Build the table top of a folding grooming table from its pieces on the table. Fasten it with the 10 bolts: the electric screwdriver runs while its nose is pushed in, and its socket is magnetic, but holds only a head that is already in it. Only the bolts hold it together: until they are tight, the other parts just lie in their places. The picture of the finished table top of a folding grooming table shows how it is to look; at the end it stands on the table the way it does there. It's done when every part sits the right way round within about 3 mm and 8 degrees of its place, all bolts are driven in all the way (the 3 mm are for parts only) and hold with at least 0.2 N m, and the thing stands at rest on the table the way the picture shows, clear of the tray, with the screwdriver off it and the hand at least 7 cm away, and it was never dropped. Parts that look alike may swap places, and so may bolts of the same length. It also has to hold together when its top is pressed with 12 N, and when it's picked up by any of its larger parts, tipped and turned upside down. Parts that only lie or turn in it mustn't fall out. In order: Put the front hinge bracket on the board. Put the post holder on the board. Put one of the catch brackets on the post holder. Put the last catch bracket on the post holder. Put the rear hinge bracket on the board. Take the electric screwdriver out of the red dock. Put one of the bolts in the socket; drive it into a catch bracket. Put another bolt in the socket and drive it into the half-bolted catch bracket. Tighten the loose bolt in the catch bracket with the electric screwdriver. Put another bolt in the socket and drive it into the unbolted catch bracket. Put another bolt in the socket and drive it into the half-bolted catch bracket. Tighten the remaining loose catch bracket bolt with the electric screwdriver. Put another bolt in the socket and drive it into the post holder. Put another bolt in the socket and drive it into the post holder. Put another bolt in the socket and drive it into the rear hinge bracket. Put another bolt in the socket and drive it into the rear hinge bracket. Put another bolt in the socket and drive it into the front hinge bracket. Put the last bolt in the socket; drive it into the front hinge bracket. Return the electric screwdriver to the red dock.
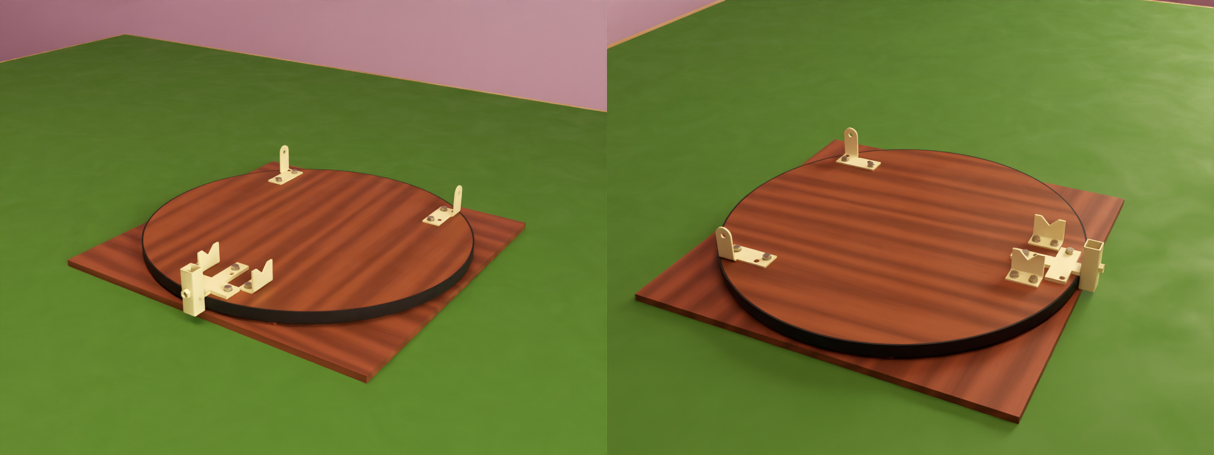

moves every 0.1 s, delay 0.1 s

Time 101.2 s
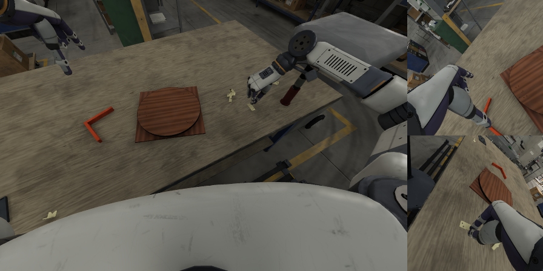C560 R554605352500600500401500484000t515539625i517550625m507545563r490542557l478542552e625561294 L412555346500600500513500401072t515512623i515394624m506457574r490460566l479461560e366541263

R503492513501533500500t502511496
R503492513501534500500i500497498
R502491513500534501500
R502491513500534501500
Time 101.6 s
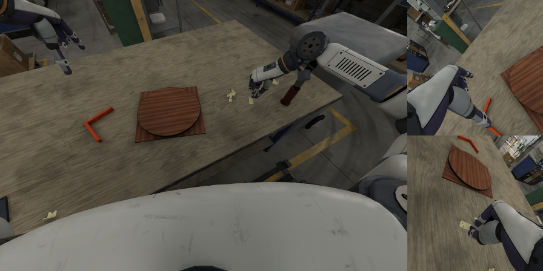C560 R556602357500600500405501531000t515539625i517550625m507545563r490542557l478542552e629558288 L412555346500600500513500401072t515512623i515394624m506457574r490460566l479461560e366541264

R502491514501534500500e503491496
R503491514501534500500
R502491513500534500500
R502492511500532500500
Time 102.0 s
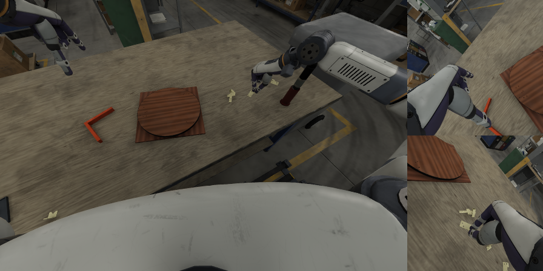C560 R557599363500600500430500571000t515539625i517550625m507545563r490542557l478542552e630556286 L412555346500600500513500401072t515512623i515394624m506457574r490460566l479461560e366542263

R501493510500530500500
R502494510500526500500
R501494509500522500500
R501495507500518500500
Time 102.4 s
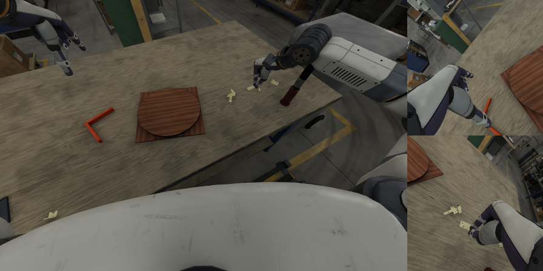C560 R558596367500600500465500594000t515539625i517550625m507545563r490542557l478542552e629556289 L412555346500600500513500401072t515512623i515394624m506457574r490460566l479461560e366542263

R501496505500514500500
R501498503500508500500
hold
hold
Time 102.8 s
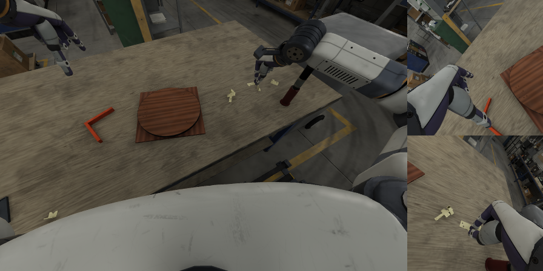C560 R558594369499600500485500599000t515539625i517550625m507545563r490542557l478542552e627556292 L412555346500600500513500401072t515512623i515394624m506457574r490460566l479461560e366542263

R500500500500500499500
hold
hold
hold
